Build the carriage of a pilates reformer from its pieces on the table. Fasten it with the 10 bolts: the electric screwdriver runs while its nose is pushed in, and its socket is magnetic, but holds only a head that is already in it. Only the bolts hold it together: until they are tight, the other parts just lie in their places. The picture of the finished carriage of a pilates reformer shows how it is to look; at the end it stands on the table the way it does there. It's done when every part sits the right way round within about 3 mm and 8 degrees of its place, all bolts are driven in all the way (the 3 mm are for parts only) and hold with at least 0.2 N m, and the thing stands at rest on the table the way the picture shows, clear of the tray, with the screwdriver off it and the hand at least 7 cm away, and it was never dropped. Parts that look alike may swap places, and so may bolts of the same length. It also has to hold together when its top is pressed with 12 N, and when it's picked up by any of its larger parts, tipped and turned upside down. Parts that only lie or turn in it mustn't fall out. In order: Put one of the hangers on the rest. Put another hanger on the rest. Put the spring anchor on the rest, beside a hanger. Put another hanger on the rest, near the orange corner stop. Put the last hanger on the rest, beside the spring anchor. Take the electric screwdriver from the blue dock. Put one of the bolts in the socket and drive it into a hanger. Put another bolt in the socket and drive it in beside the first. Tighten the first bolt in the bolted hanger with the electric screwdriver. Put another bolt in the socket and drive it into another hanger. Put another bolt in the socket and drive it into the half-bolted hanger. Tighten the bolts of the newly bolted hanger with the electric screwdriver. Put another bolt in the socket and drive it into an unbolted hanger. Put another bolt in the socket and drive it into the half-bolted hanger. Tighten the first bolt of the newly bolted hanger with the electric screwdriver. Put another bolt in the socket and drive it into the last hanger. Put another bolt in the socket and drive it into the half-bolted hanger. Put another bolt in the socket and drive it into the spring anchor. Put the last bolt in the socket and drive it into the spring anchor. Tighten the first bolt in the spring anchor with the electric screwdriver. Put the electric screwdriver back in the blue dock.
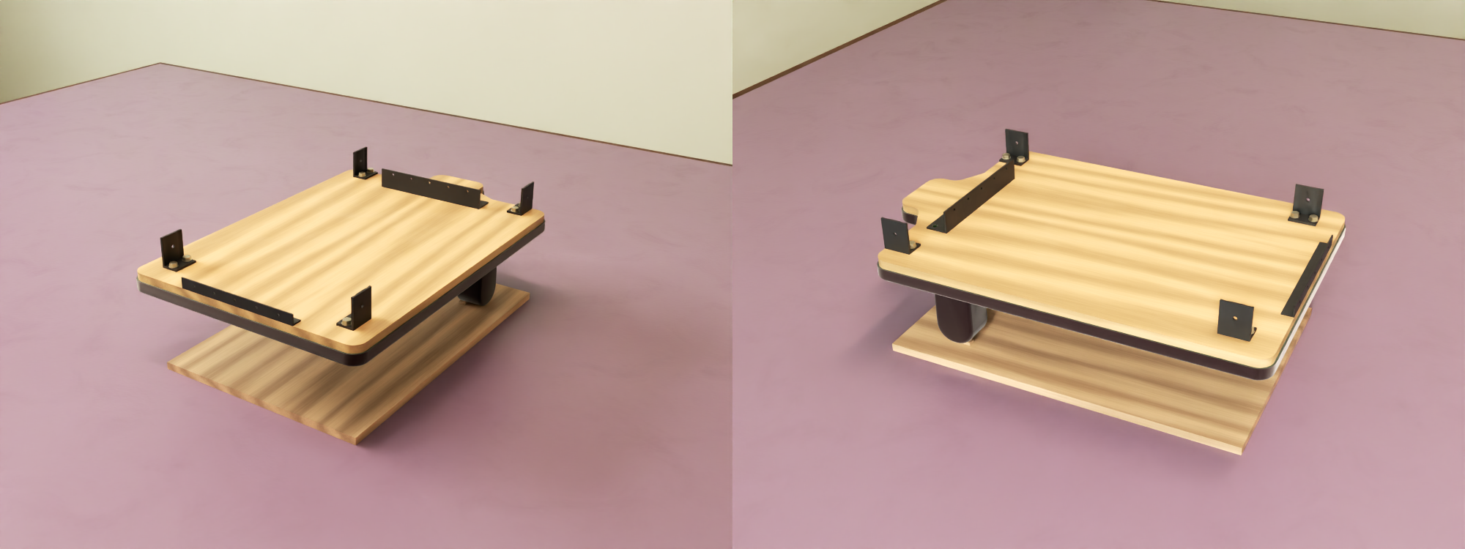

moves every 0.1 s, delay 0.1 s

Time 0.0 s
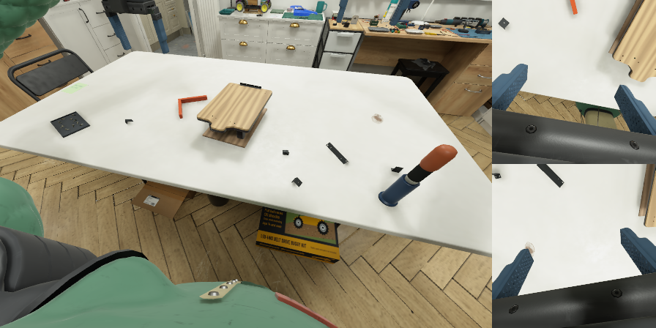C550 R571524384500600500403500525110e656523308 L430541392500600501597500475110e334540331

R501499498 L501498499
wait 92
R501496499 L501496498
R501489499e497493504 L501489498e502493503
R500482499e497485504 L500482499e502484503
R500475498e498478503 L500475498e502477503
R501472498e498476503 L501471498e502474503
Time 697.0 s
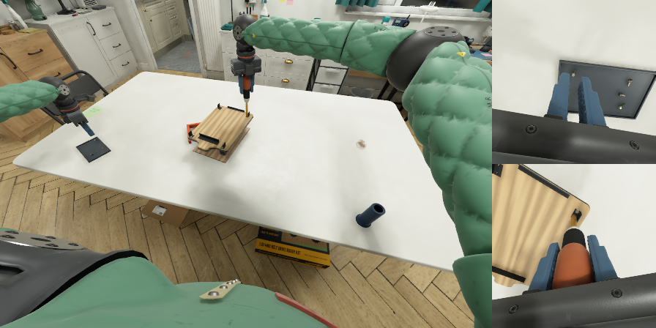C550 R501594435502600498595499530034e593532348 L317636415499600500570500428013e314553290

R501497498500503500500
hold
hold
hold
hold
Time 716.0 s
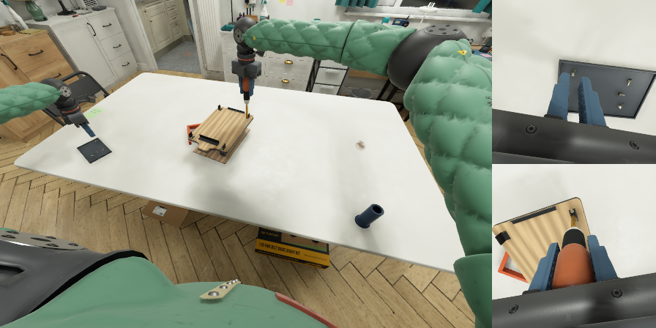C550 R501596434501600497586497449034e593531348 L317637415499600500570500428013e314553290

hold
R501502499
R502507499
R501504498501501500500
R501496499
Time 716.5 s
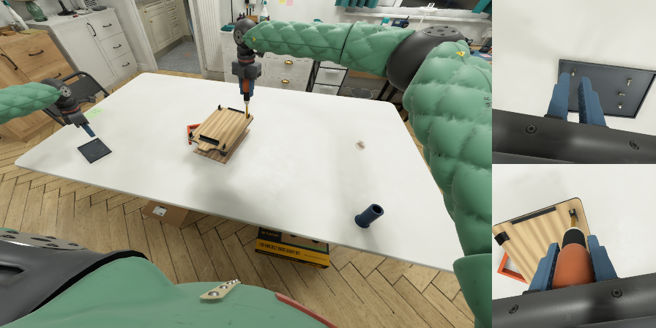C550 R501597435501600498586498450034e592532348 L317637415499600500570500428013e314553291

R501499499500500500500 L501499498
L501498498
hold
hold
hold
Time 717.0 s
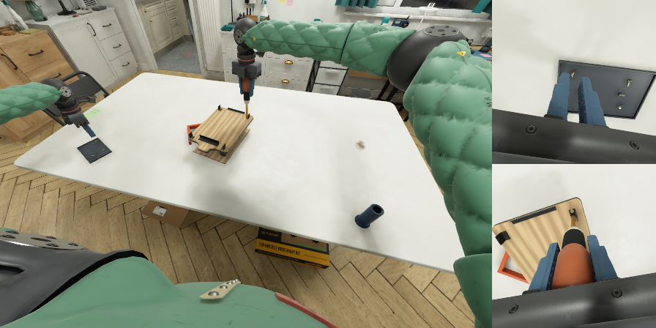C550 R501597435501600498586498450034e593532348 L317637415499600500570500428013e314554290

hold
hold
R501498499
R500495499
R500493498500499500500
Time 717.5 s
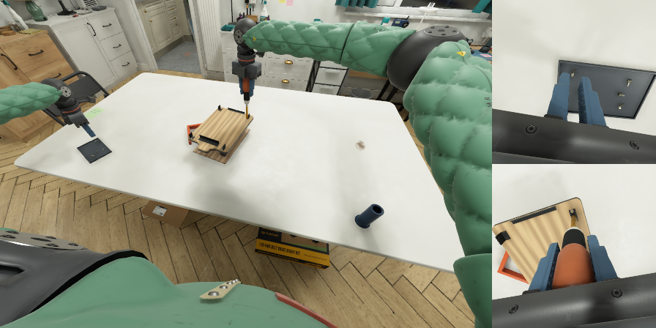C550 R501597435501600497586498450034e593532348 L317637415499600500570500428013e314553290

R500493498
R501493499501499500500
R501494499
R501495498500500500500
R501495498
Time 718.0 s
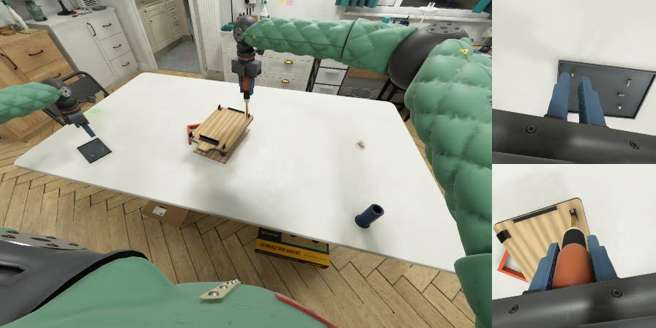C550 R501595435502600498587498451034e593531347 L317637415499600500570500428013e314553290

R501495499
hold
hold
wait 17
R502497501
R503496503
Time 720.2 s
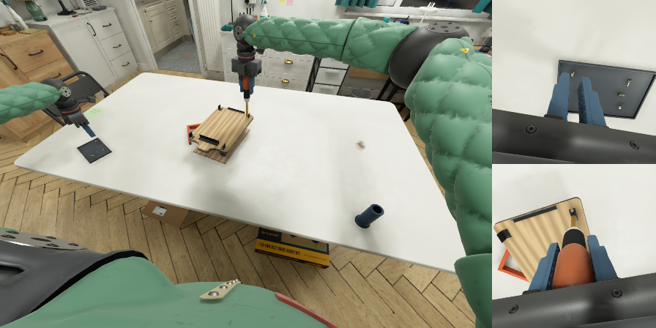C550 R501594434502600498587497451034e593530347 L317637415499600500570500428013e314553290

R504496505
R505497506500501500500
R504499504
R502500500501501500500
R501501499
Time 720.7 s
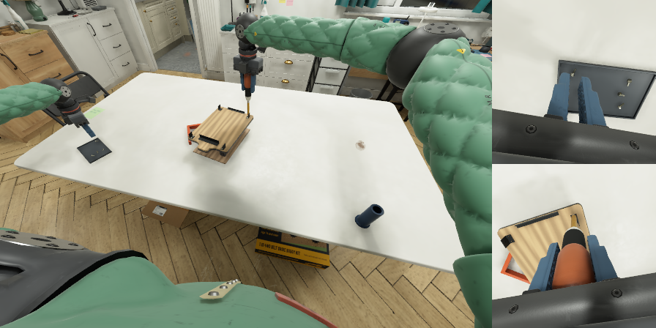C550 R503594437502600497587497450034e592531348 L317637415499600500570500428013e314553290

R501501499500501500500
R500500499
R500499499500501500500
R501499498
R502498497
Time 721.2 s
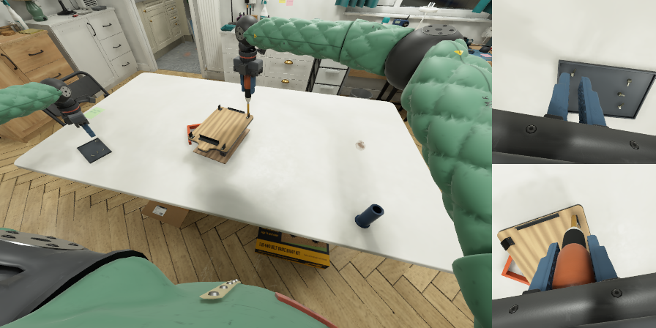C550 R502595438502600498586497449034e591531348 L317637415499600500570500428013e314553290

R502498497500501501500
R502498499
R501499499500501500500
hold
R500504498500501499500
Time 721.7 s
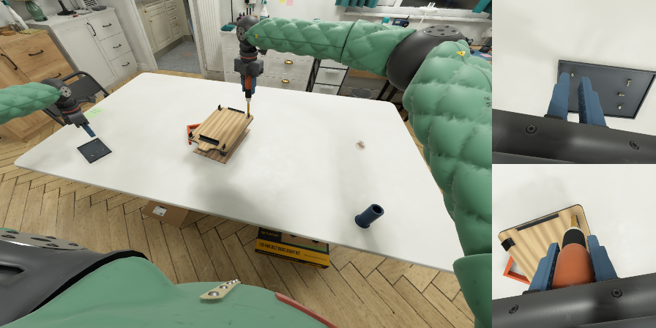C550 R503595438501600498585498447034e592532348 L317637415499600500570500428013e314553290

R500510499
R501505499500501500500
R502496499
R502495499500501500500
hold
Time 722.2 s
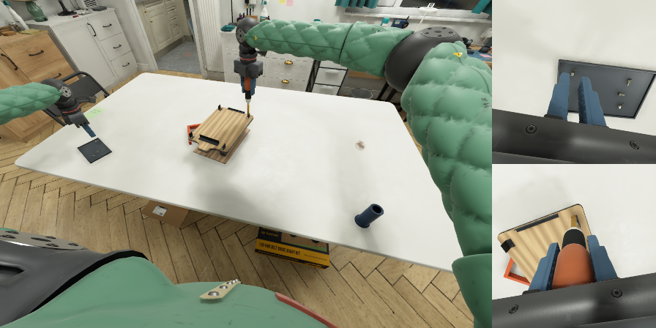C550 R503596438501600498584498446034e592532348 L317637415499600500570500428013e314554291

R501496499501501499500
hold
R501497499501501500500
hold
hold
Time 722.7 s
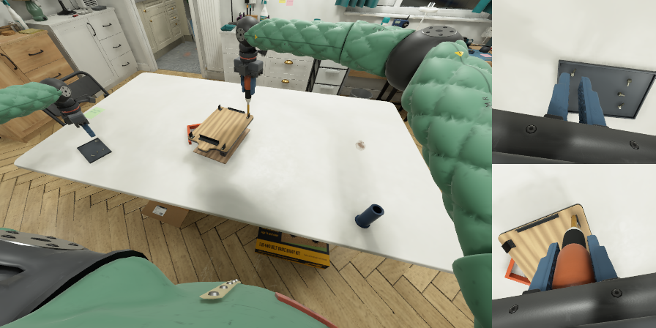C550 R503596437501600497583498445034e592532348 L317637415499600500570500428013e314553290

R501497499501501499500
hold
hold
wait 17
R501499499
R501505498
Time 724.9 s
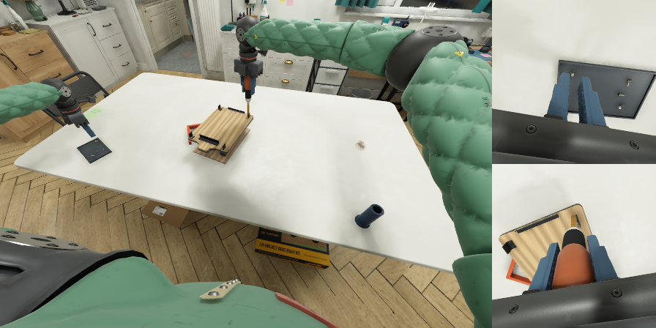C550 R503596437501600497583498444034e592532348 L317637415499600500570500428013e314553290

R501509498
R501504499500501500500
R500496499
R500495499500503500500
R501500499501499500500 L501498498
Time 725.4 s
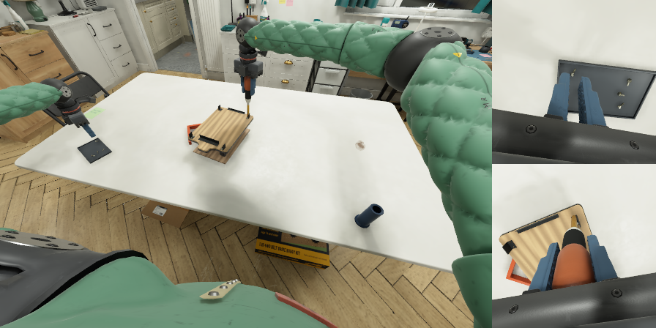C550 R503597438501600497583498444034e592532348 L317637415499600500570500428013e314554291

hold
hold
hold
hold
hold
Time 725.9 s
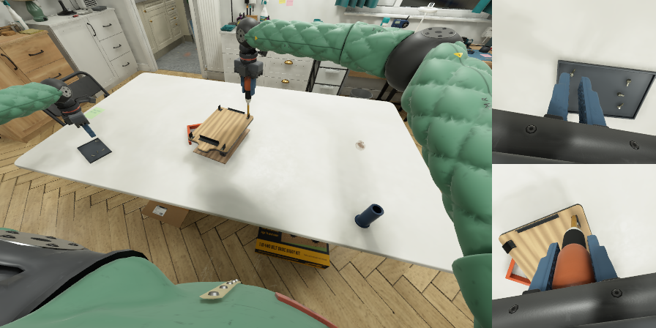C550 R503597438501600498583498444034e592532348 L317637415499600500570500428013e314553290

hold
R501497498 L500500497
R501495498 L500506496
R500493499500499500500 L499511496
R500493499500498500500 L499513496
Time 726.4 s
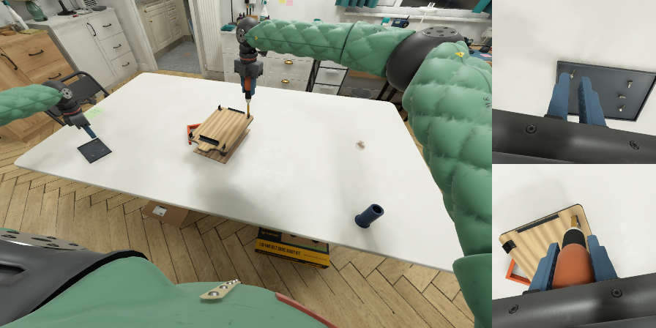C550 R503596437501600498583498444034e592532348 L317640415499600500570500428013e314554290

L499511497
R501495498 L500508497
R501495498500501500500 L500505497
R501494499 L500504498
R501495499500500500500 L499502498
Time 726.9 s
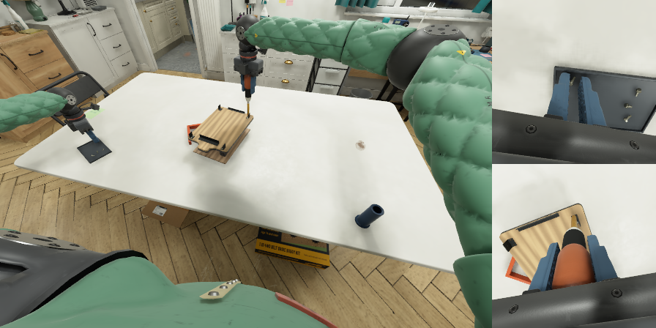C550 R503595437501600498584498445034e592531348 L317646414500600500570500428013e314556291

hold
hold
L500497498500500500487
hold
hold
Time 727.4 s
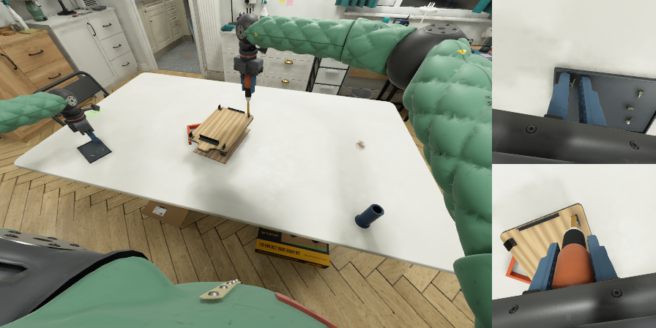C550 R503594437501600498584498445034e592531348 L317647414500600500570500428013e314557291

hold
hold
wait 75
R500497497
R499497495
R498497493
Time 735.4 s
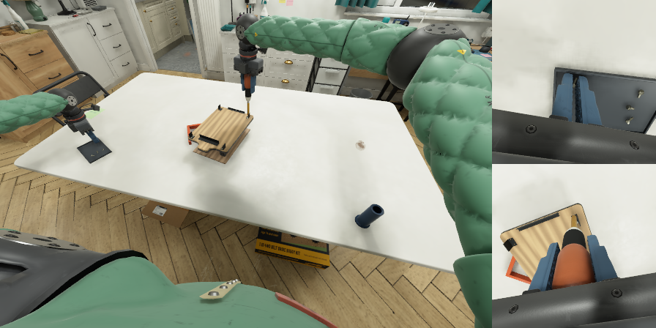C550 R503594437501600498584498445034e592531348 L317647414500600500570500428006e314557291

R498496492500501500500
R499497493
R500498495
R500500497500501500500 L501498498
R501501499
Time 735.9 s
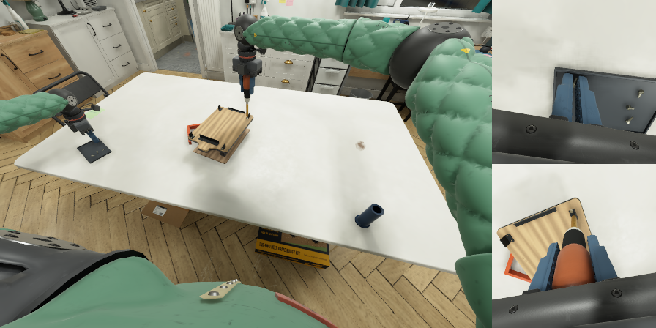C550 R501594435501600498583498444034e593530347 L317647414500600500570500428006e314557291

R501501499
R500500499
R500499498500501500500
hold
R502497498500501500500
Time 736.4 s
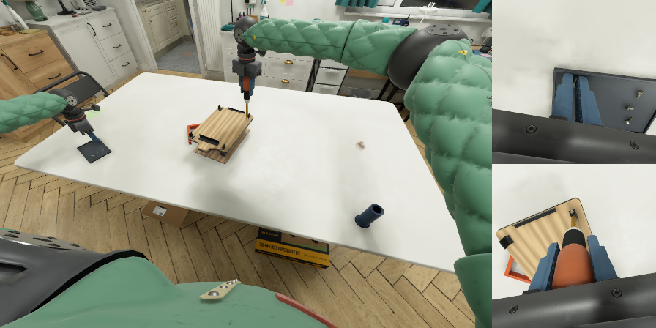C550 R501596435501600498582498443034e593531348 L317647414500600500570500428006e314557291

hold
R502498499500501500500
hold
R501501499500501500500
R501507499
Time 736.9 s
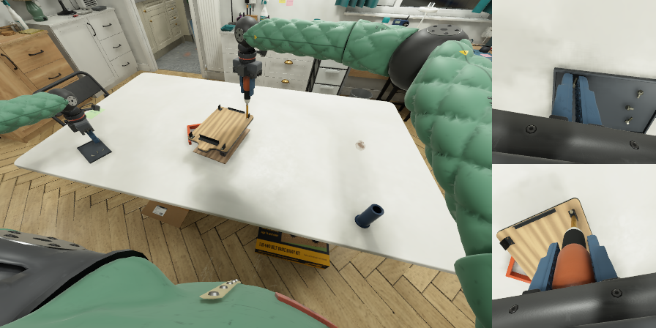C550 R502595435501600497581498442034e593531347 L317647414500600500570500428006e314557291

R501509499501501500500
R501500499
R501495499
R501495499500501499500
R501498498500500500500 L501498498
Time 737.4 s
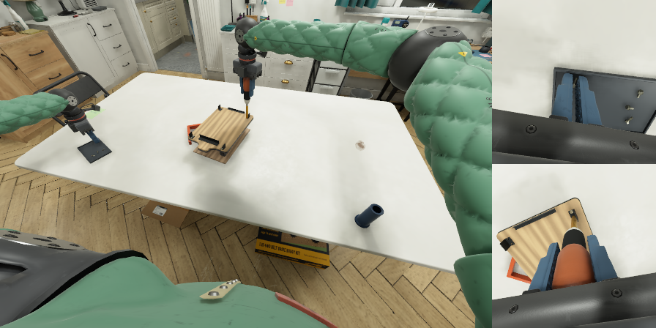C550 R501596435500600498581498441034e593532348 L317647414500600500570500428006e314558291

hold
hold
hold
hold
hold
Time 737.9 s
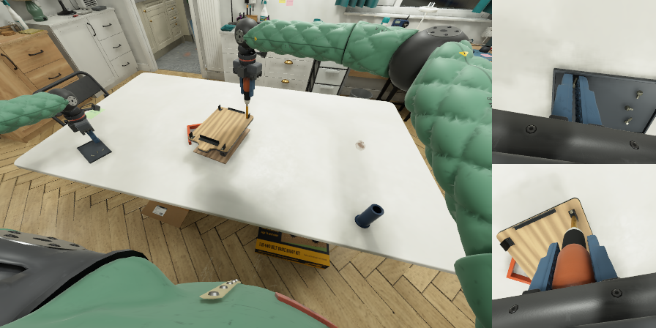C550 R501596435501600498581498441034e594532347 L317647414500600500570500428006e314557291

hold
R500496498
R501495498
R501494499500498501500
R501493499
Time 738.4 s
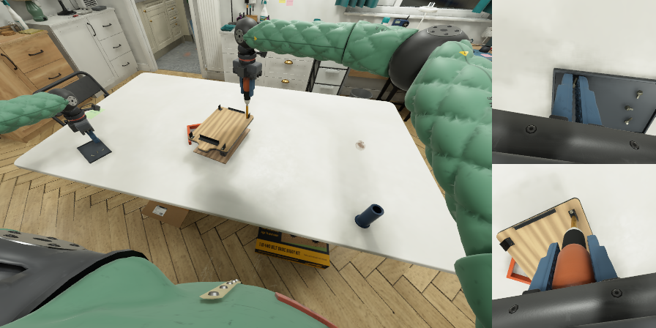C550 R501596434501600498581498441034e593531347 L317647414500600500570500428006e314557291

hold
R501496498500501500500
R501495499
R500494499500499500500
hold
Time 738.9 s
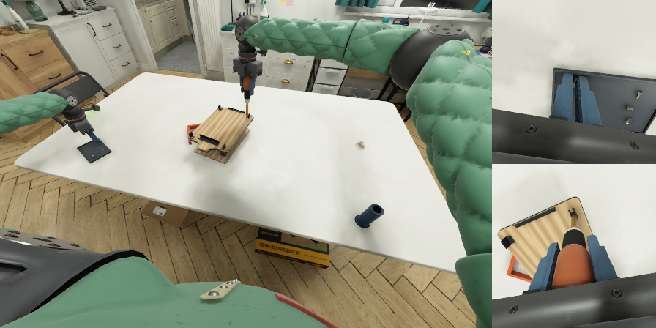C550 R502595434500600498581499442034e594531347 L317647414500600500570500428006e314557291

hold
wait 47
L500496498
L500494498
L500491497
L501489495
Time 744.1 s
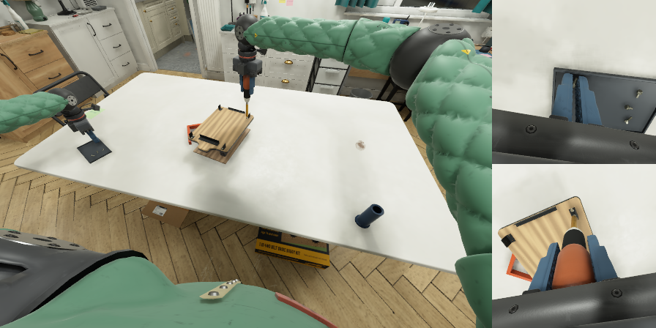C550 R501594435500600498582498443034e594531347 L317646414500600500570500428006e314557291

L501490487
L501494478
L500495472
L500496471
L501498477
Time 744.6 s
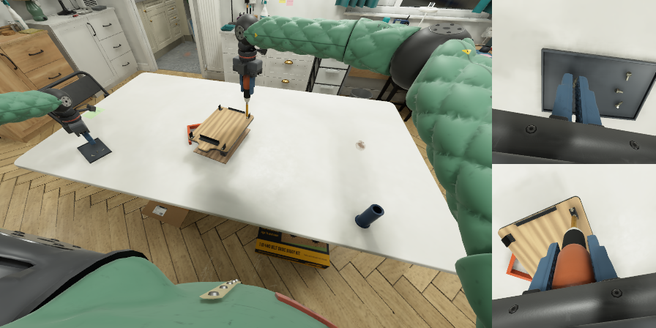C550 R501594434500600498582498443034e594531347 L317644406499600500570500428006e313541288

L501501485
L501503493
L501505497
L501504499
L501502499
